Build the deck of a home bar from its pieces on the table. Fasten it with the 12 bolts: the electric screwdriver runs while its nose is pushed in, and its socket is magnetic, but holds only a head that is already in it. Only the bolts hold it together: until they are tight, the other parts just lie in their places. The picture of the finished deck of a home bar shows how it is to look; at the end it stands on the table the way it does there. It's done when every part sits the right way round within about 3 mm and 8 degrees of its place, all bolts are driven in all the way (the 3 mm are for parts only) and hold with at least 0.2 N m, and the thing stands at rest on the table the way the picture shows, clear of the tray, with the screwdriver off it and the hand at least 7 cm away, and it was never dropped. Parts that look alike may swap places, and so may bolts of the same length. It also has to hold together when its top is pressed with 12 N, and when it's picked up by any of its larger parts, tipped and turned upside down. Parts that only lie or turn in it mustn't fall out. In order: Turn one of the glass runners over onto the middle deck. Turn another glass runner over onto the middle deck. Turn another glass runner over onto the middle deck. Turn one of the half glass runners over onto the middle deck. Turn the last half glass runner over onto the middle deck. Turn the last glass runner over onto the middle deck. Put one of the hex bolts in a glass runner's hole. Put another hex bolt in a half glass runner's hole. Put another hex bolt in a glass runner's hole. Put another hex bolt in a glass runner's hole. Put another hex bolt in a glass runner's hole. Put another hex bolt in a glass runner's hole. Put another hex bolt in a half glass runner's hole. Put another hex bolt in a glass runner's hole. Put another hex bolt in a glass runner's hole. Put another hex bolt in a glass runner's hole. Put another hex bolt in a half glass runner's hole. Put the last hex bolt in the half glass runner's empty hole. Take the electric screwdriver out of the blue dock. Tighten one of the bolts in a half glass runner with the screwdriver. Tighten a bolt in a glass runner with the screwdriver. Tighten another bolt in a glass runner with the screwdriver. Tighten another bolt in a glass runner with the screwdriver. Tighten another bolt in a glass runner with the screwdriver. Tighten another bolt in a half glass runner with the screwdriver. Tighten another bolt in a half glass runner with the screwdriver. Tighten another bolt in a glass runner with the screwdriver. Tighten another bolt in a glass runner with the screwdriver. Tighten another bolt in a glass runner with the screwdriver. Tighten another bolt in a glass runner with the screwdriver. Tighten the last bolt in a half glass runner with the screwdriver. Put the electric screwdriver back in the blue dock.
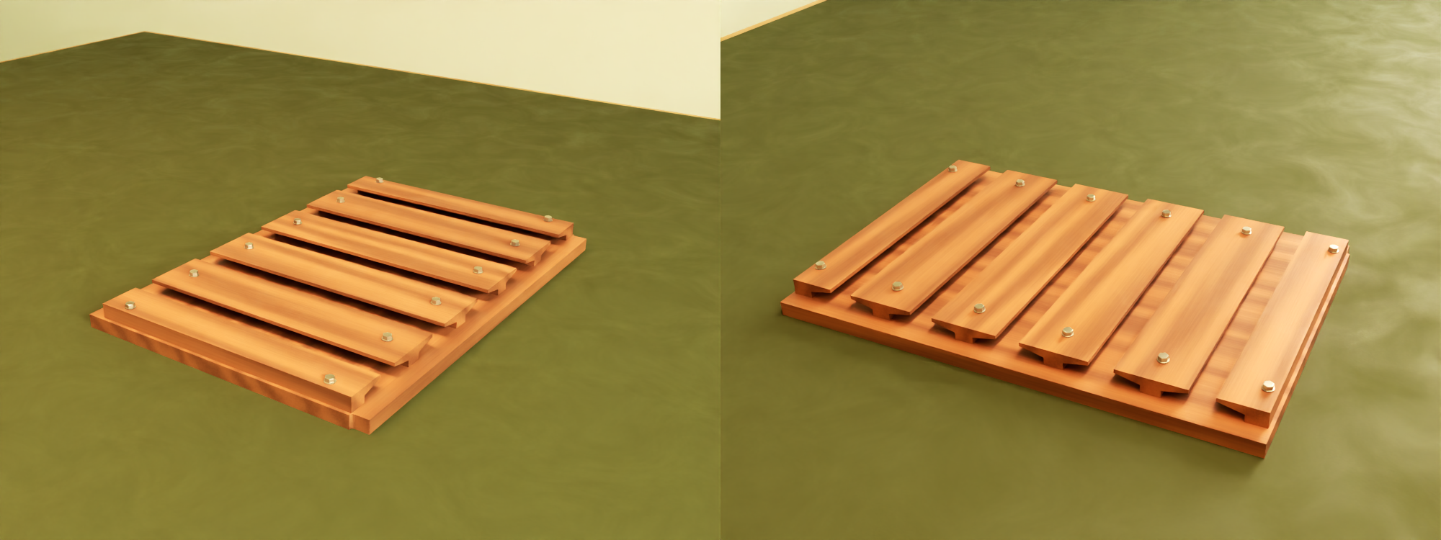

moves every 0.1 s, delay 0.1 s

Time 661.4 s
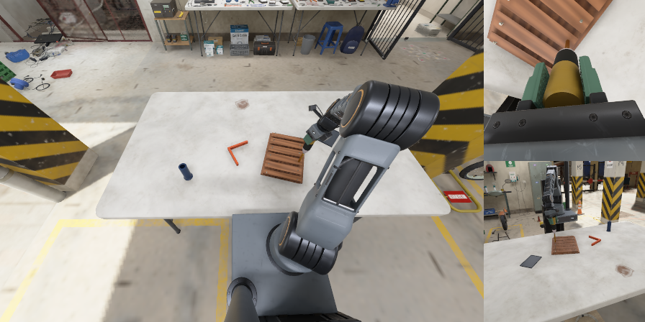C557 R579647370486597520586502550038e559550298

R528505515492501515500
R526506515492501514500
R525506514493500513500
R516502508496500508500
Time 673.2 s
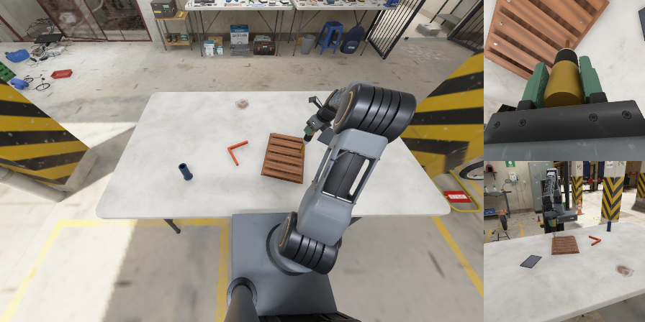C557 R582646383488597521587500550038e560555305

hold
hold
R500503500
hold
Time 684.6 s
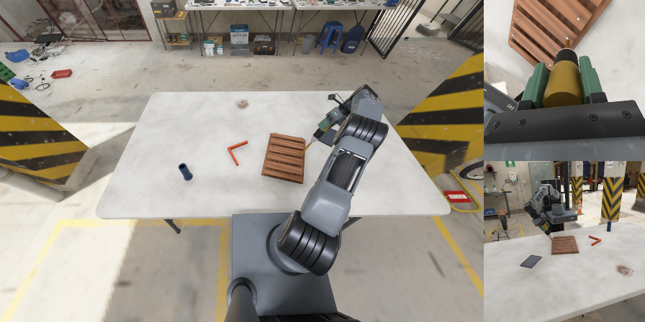C557 R599647391454589502579540546038e578584319

R483480505508500486500
R481487505509500484500
R479493505509500483500
R481500504508501486500
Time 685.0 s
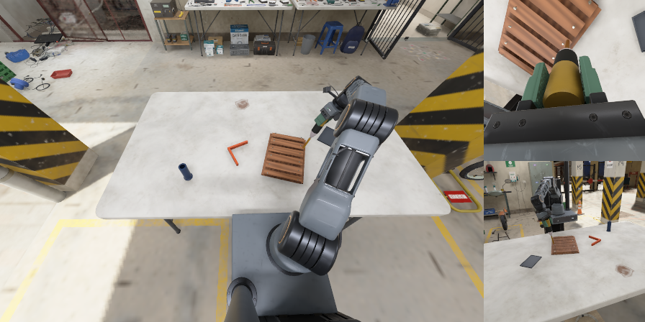C557 R593640393472595513585518549038e569569314

R487506503505500491500
R494507502503500495500
R498503501
hold
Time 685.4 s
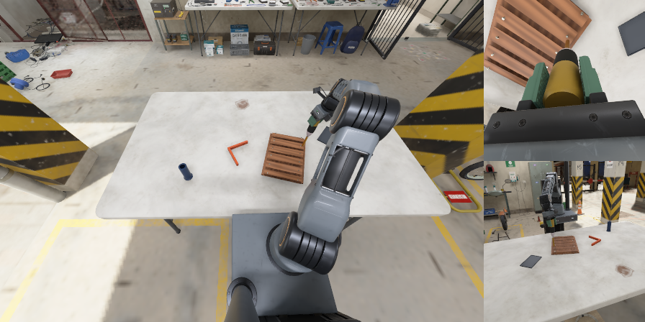C557 R587642395487597521587501550038e563562311

R500499499
hold
hold
hold
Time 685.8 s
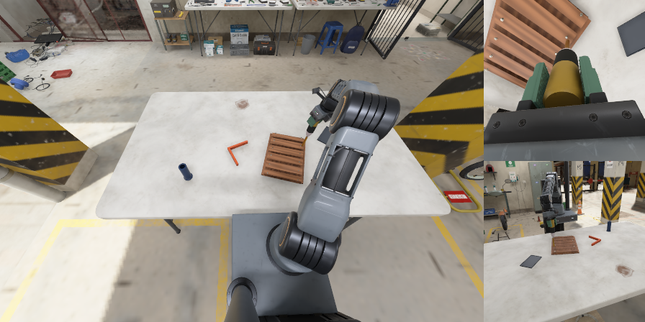C557 R587643395488597521587500550038e563562311

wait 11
R499499501
R498499503
R497500504
R497500504
R498500503
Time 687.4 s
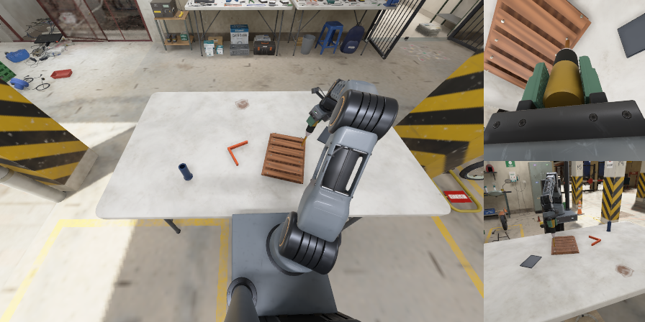C557 R586643396488597521587500550038e563563312

R498500502
hold
hold
hold
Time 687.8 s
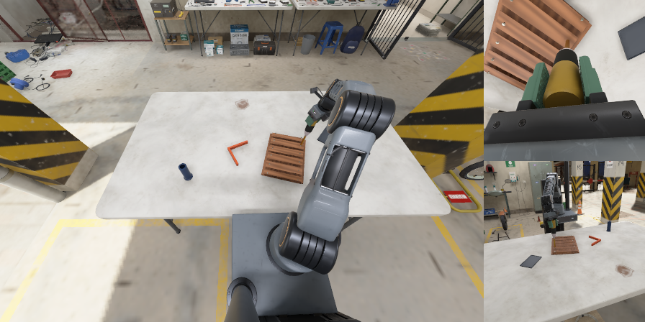C557 R585644397488597521587500550038e562563313

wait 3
R500500499
R500501499
R500501500
R501500500
R501500501
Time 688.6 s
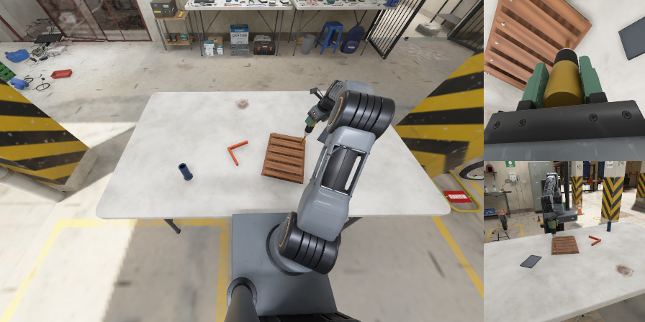C557 R585644397488597521587500550038e562563313

hold
hold
R501499500
R501500500
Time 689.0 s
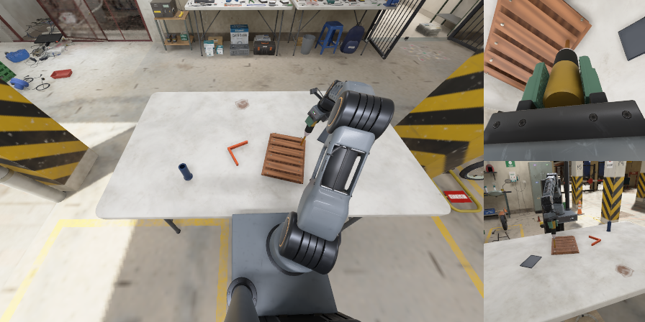C557 R586645397488597521587500550038e563564313

R501501500
R500501500
hold
hold
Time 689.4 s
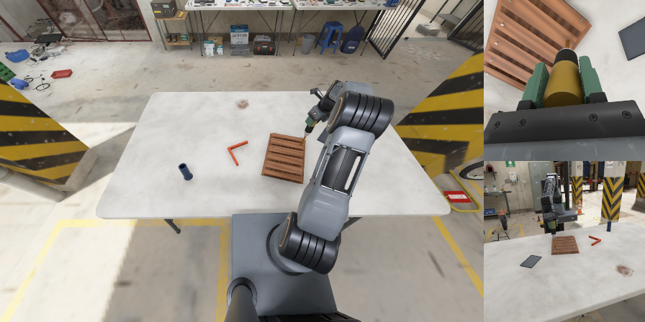C557 R586645397487597521587500550038e563564314

hold
hold
hold
hold
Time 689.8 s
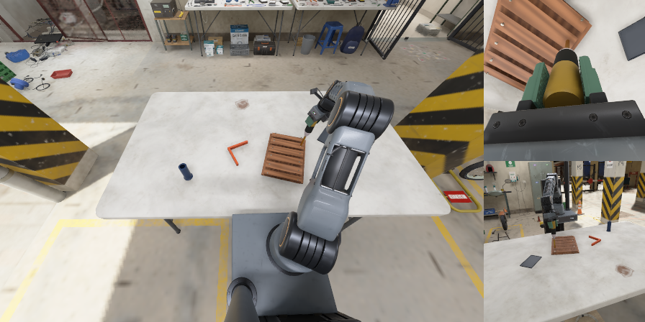C557 R586645397487597521587500550038e563564314

hold
R500502500
R500503500
R500504500
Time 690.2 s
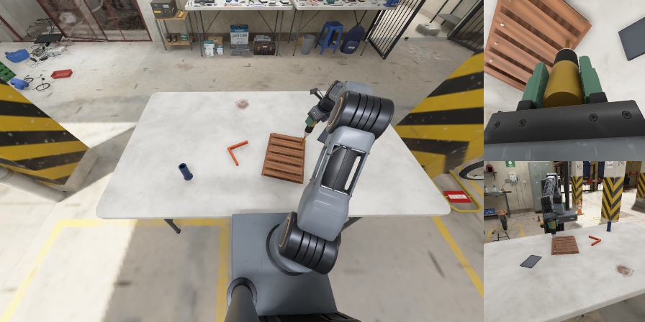C557 R586645397487597521587500550038e563564314

hold
R500504501
hold
hold
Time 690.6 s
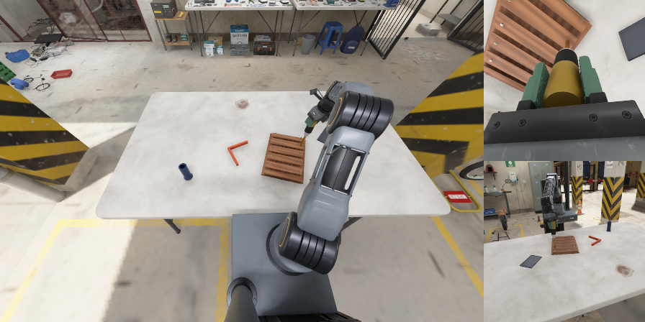C557 R586645397487597521587500550038e563564314

R500503500
hold
hold
hold
